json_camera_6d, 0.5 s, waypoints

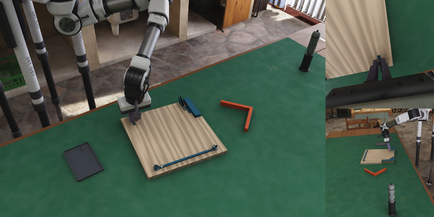R -111 37 1226, -10 60 79, -92 25 -30, 10. Base. Camera 896, 0 -74 -67
{"arm": {"position": [-0.111, 0.037, 1.226], "rotation": [0.381, 0.757, -0.531, -0.920, 0.251, -0.302], "gripper": 0.010}, "base": [0.000, 0.000, 0.000]}

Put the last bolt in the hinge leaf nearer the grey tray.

{"arm": {"position": [-0.113, 0.023, 1.220], "rotation": [0.382, 0.757, -0.530, -0.919, 0.251, -0.304], "gripper": 0.010}, "base": [0.000, 0.000, 0.000]}
